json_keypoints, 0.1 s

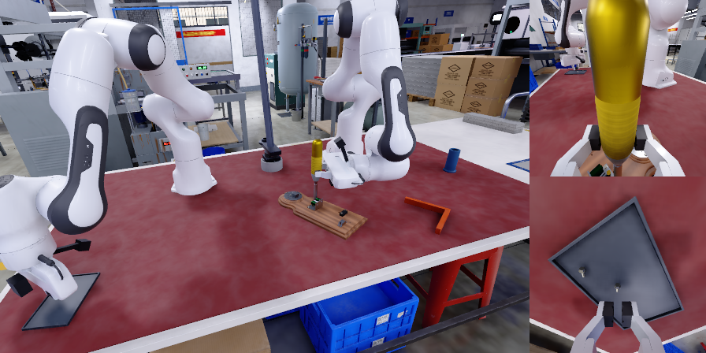R 533 -700 33, 0 0 -100, 69 73 0, 9. L 381 43 142, -26 -97 1, -97 26 0, 33. Camera 1099 -320 519, -87 22 -44, 28 96 -6
{"right": {"points": [532.6, -700.5, 152.6, 522.8, -710.9, 32.5, 542.5, -690.1, 32.6]}, "left": {"points": [412.1, 158.5, 141.0, 355.1, 49.6, 142.5, 406.6, 35.7, 142.3]}}

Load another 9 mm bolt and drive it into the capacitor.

{"right": {"points": [532.4, -699.6, 152.2, 522.5, -710.4, 32.2, 542.7, -689.1, 32.2]}, "left": {"points": [411.9, 158.7, 141.5, 371.1, 45.4, 142.9, 390.4, 40.2, 142.9]}}
